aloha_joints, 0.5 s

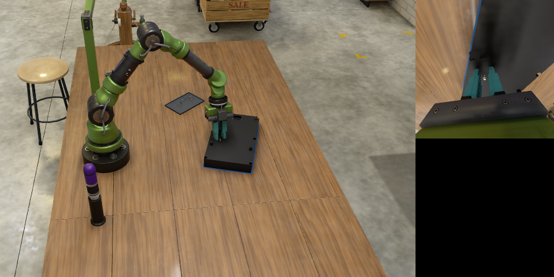R joints -5 31 6 105 -37 54 91, 422 22 815, 5 -22 -97, 98 18 1, 20. Camera 143 -1389 1902, 13 78 -61, 99 -14 3
[-0.090, 0.534, 0.098, 1.835, -0.639, 0.942, 1.595, 0.21]

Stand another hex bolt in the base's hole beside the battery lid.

[-0.061, 0.551, 0.066, 1.769, -0.514, 1.026, 1.735, 0.21]
